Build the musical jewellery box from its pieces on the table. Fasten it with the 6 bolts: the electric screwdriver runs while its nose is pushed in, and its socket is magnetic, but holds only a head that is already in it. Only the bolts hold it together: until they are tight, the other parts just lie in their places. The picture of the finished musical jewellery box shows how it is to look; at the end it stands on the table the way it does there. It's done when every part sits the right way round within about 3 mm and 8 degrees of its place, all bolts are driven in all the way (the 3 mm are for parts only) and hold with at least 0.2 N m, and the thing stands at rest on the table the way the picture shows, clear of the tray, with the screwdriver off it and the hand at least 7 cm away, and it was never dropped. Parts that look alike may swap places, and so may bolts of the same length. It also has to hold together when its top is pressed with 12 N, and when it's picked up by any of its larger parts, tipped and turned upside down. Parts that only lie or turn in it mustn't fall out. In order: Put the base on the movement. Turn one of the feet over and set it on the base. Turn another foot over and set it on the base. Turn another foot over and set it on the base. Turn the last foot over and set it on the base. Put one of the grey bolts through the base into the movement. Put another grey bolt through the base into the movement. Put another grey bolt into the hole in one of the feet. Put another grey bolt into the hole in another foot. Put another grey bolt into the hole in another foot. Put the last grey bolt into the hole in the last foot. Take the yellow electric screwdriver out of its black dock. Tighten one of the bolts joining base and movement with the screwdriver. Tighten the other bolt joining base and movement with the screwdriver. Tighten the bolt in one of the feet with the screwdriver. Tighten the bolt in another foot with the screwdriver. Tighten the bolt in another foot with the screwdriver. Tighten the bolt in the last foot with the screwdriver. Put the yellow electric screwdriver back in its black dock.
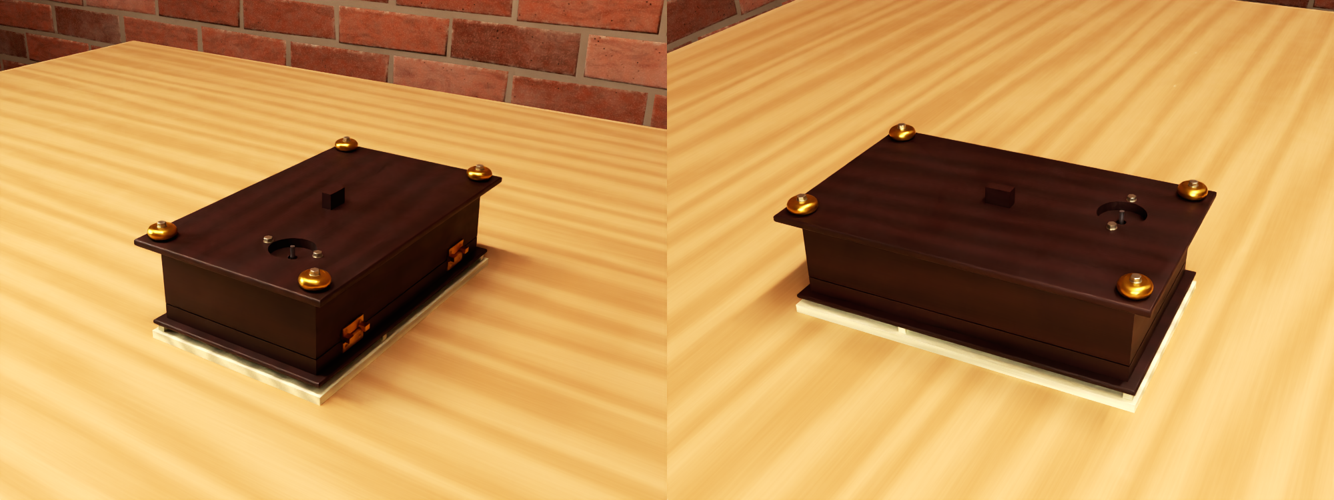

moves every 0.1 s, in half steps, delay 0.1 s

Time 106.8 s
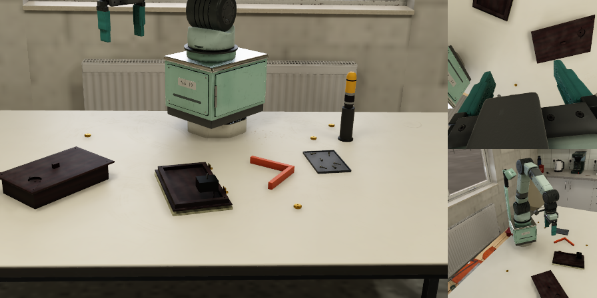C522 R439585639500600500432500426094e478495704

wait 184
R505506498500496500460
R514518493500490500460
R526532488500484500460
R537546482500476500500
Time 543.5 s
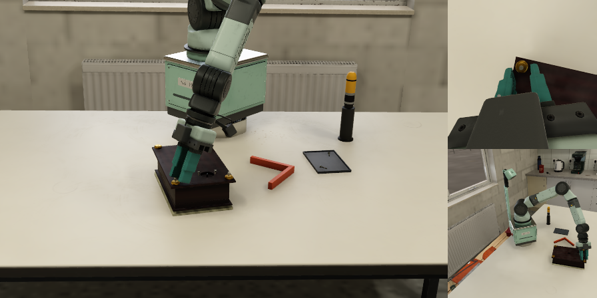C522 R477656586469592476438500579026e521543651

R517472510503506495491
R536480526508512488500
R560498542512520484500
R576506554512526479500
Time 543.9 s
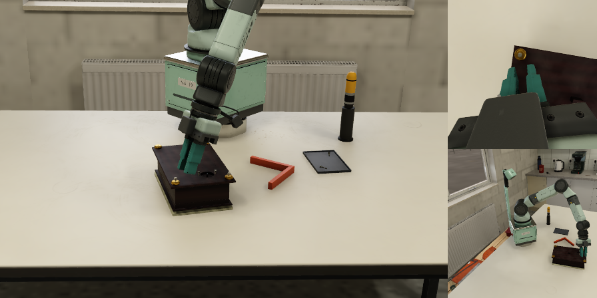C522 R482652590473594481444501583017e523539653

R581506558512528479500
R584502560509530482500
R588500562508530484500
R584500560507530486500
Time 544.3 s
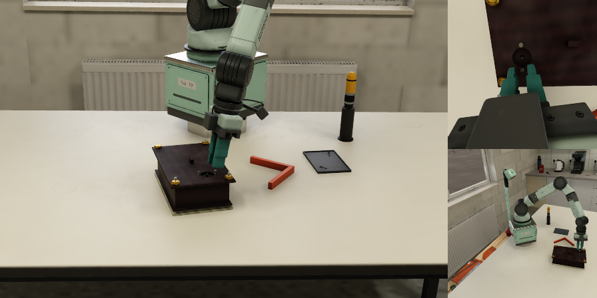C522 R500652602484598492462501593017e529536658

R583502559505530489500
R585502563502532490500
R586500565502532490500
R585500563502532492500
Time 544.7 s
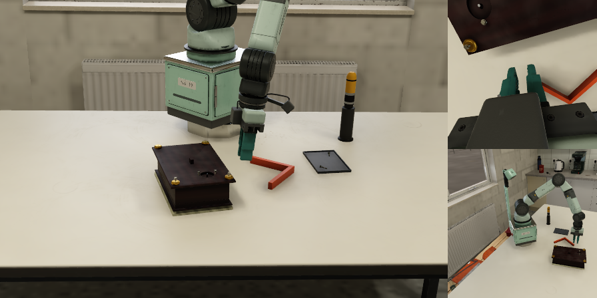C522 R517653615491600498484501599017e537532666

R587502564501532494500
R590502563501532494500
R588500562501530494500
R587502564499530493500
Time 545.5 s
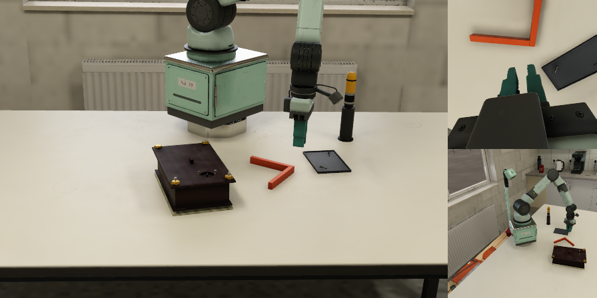C522 R554654642499600500530500595017e555529688

R579528553501528498500
R567540545501524498500
R550548535500518500500
R526544519500510500500
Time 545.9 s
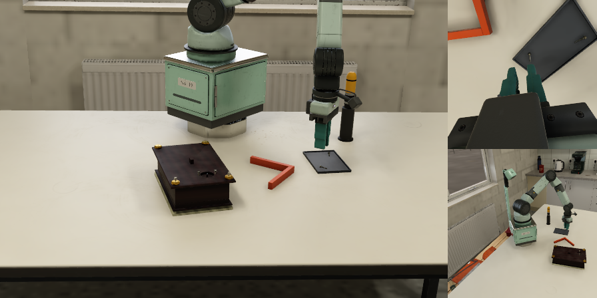C522 R570661653500600500548500588017e564534698

R507536508
R501518503
R500506500
hold
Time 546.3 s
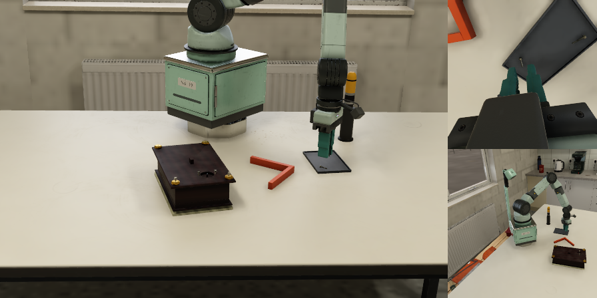C522 R572667655500600500551500586017e568539698

hold
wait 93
R500502500500500500483
R498514499
R496524498
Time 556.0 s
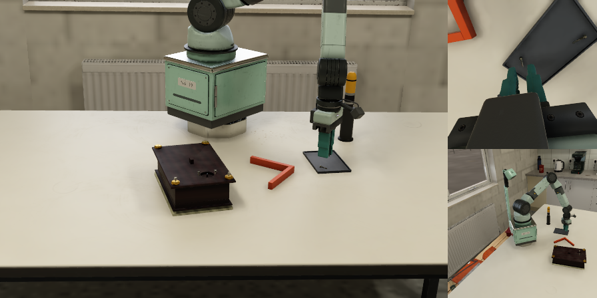C522 R572667654500600500550500586012e567539698

R496528498
R498526499
R498522499
R500516500
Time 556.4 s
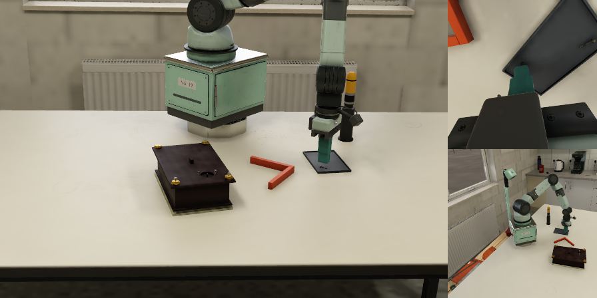C522 R571672654500600500550500586000e568543695

R500510500
R500508500
hold
R500504500
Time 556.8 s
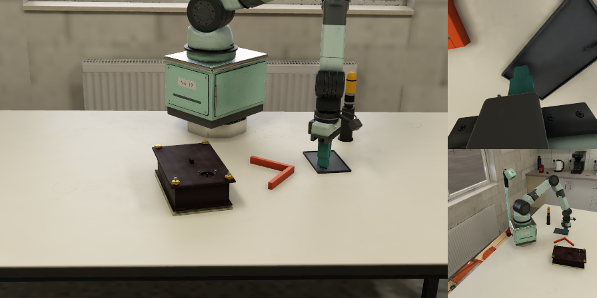C522 R571675654500600500550500586000e568545694

R503504504
R503504508
R506504512
R506504512
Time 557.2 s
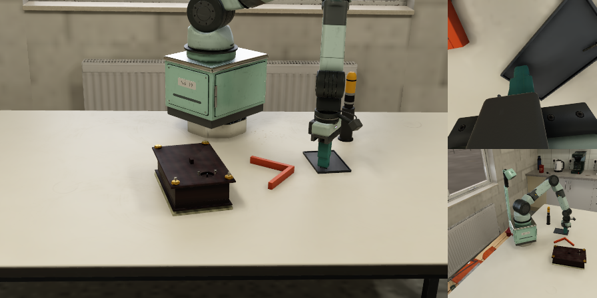C522 R571675654500600500550500586000e569545694

hold
hold
hold
hold
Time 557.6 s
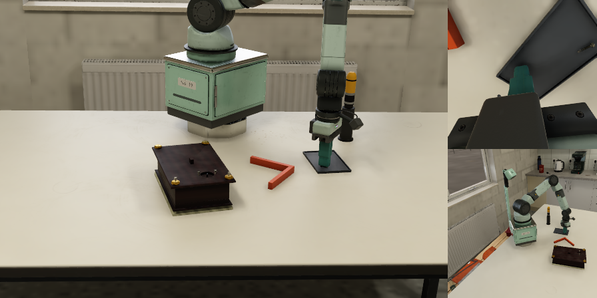C522 R572675656500600500550500586000e569544695

hold
hold
hold
hold
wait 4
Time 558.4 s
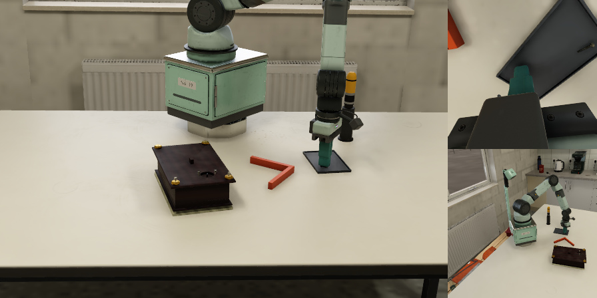C522 R572675656500600500550500586000e569544695

hold
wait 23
R499502502
R499498502
R500490500500500500514
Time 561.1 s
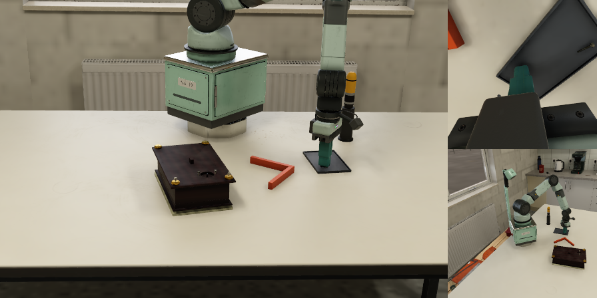C522 R572675656500600500550500586000e569544695

R501480498500500500511
R499474497
R497472496
R499478497
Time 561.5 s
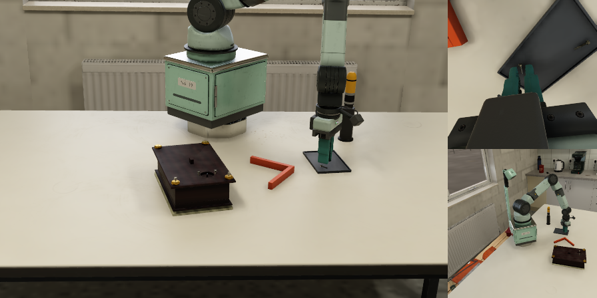C522 R572671656500600500550500586012e568542696

R500490500
hold
hold
hold
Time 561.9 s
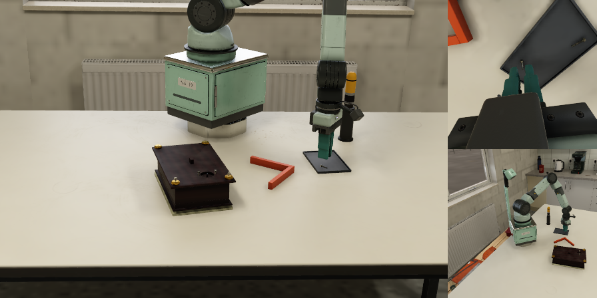C522 R572669656500600500550500586011e568540698

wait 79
R501512498500502500500
R499528497500506500500
R499534497500508500500
R500530500500506500500
R502522501
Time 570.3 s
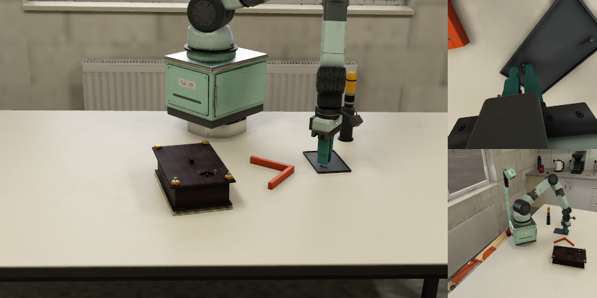C522 R572673655500600500553500585011e569543696

R499516502
R500508500
hold
hold
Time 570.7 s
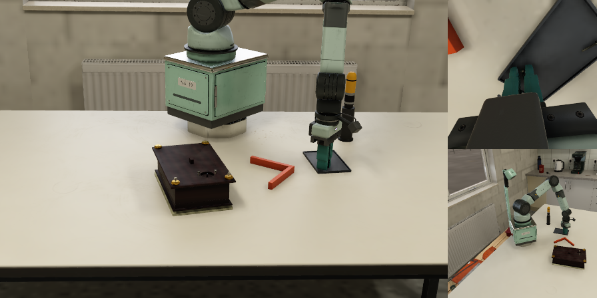C522 R572677655500600500554500584011e569546694

R500502500500500500489
hold
hold
hold
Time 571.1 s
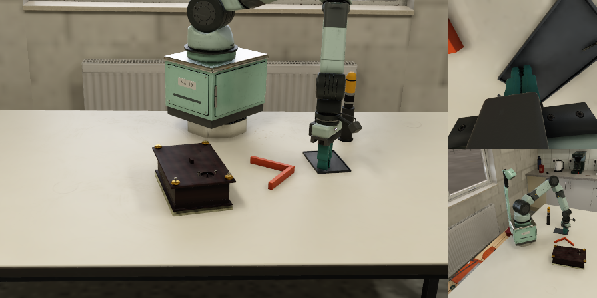C522 R572677655500600500554500584006e569546694

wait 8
R499494502
R499478502
R501470498500496500500
R503472495500490500500
R505482489500482500500
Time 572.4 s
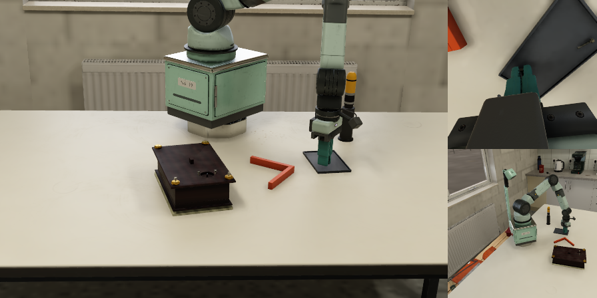C522 R572673655500600500553500585006e569543696

R510494485500472500500
R511500481500466500500
R509500480500462500500
R509500480500460500500
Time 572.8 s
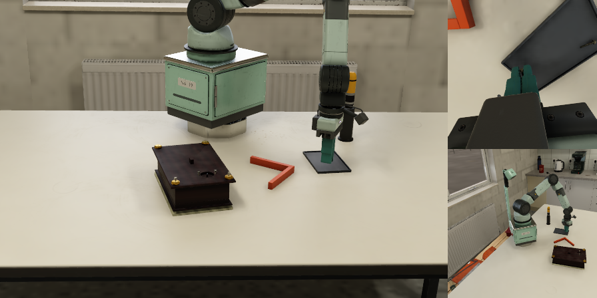C522 R574671652500600500537500593006e568542695

R510502478500460500500e499508488
R510502478500462500500
R509500480500462500500
R509500480500460500500
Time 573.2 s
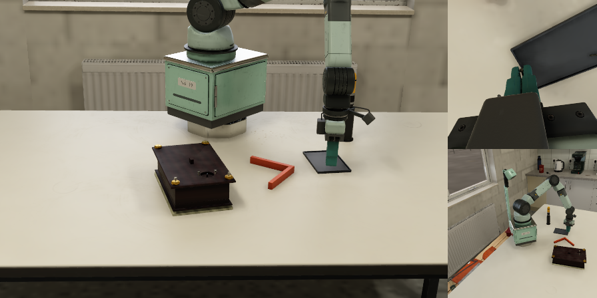C522 R576671648500600500509500600006e567544692

R509502480500460500500
R509502480501462498500
R509500480501462498500
R509500477498462499500
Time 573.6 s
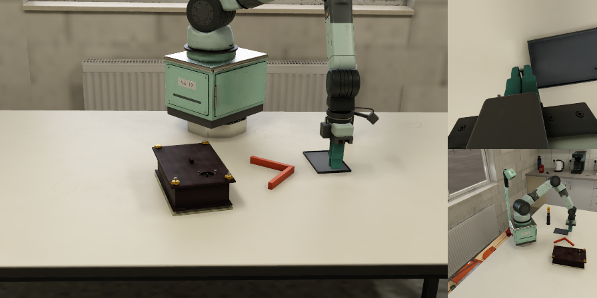C522 R578671644500600500480500598006e566545688

R510502478500460500500
R509502480500462500500
R509500482500464500500
R507502486500472500500
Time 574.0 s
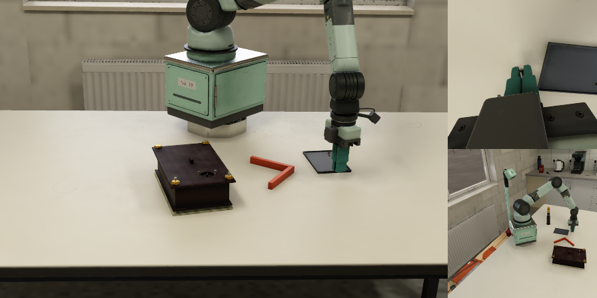C522 R580672639500600500453500588006e564546684

R506508487500480500500
R503514493500488500500
R502516496
R498514499
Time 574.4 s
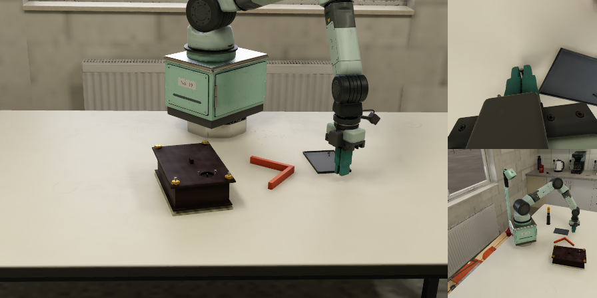C522 R581673637500600500440500580006e564548682

R500514500
R500514500
R500514500
R500510500
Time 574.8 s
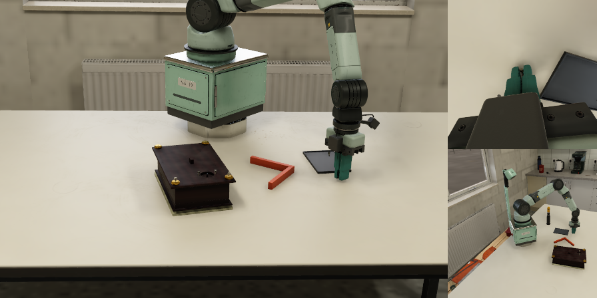C522 R581676637500600500440500580006e564551681

hold
R500500500500500500515
R500500500500500500511
hold
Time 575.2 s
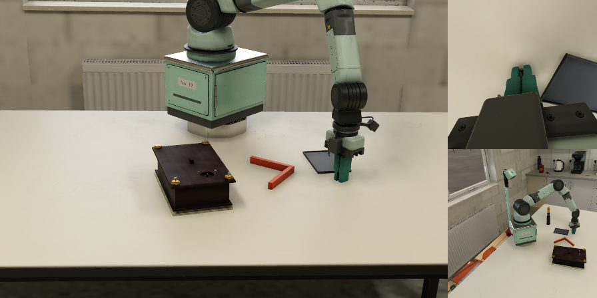C522 R581677637500600500440500580006e564552680

hold
hold
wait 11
R502500501502500496500
R504498502506500492500
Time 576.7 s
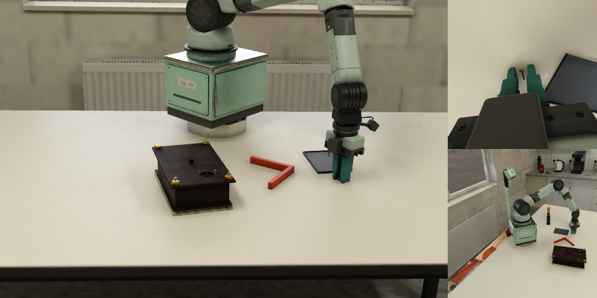C522 R581677637500600500440500580017e564552680

R504496502512500484500
R504492502517500477500
R504492502519500474500
R502494501523498471500
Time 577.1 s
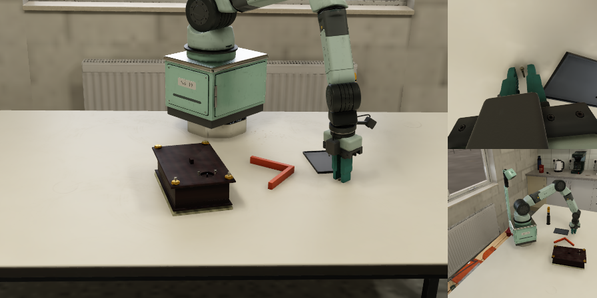C522 R582677637511599508440500580017e557549672

R500496500524500469500
R498496499524500469500
R500494500524500469500
R501496498524500467500
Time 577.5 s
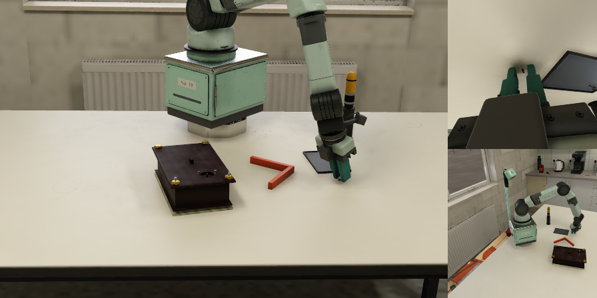C522 R582676637529593521440500580017e542551658

R499496497524500467500
R498496499524500469500
R496498498524500469500
R498498499524500469500
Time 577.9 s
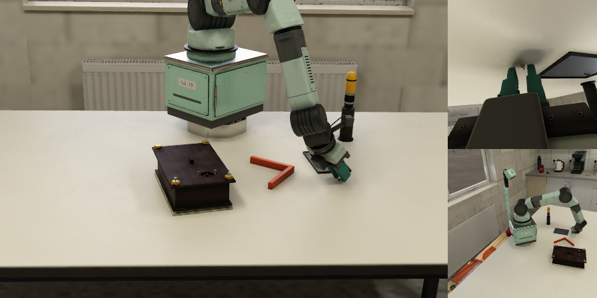C522 R582674637551577538439501580017e528558647

R498498499523500471500
R498498499521500475500
R498498499517500479500
R498498499512500484500
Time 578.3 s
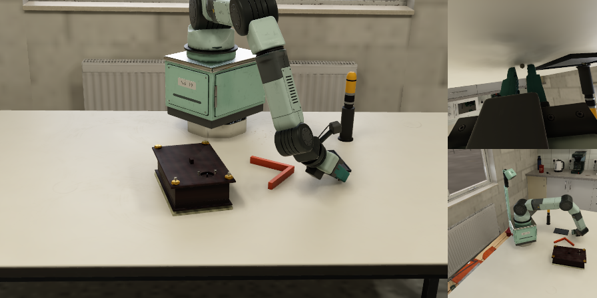C522 R581674637564559549439500580017e518570641

R500500500507500490500
hold
R500500500501500498500
hold
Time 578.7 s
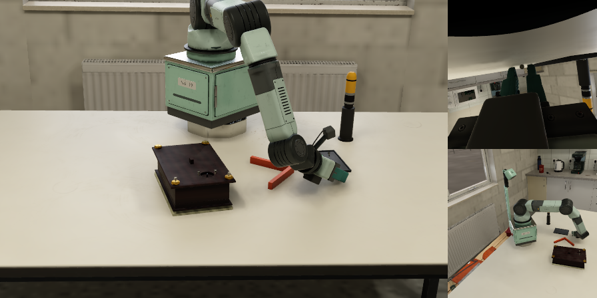C522 R581674636569550552439500580017e515575640

hold
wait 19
R500502500500498500500
hold
R500502500500498500500
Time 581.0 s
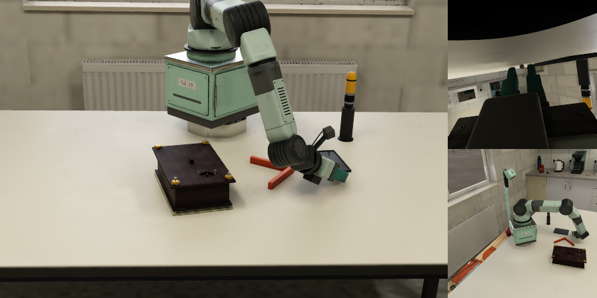C522 R581674636569550553439500579017e515575640

R497502501500498500500
R499504502500496500500
hold
hold
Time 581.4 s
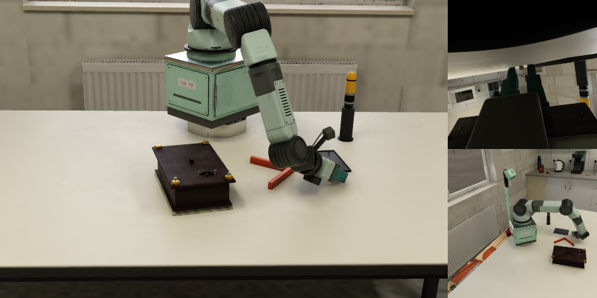C522 R581674637568550554438500578017e516576640

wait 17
R500502500
R500500500
hold
hold
hold
R501500498500500500483
hold
R500500500
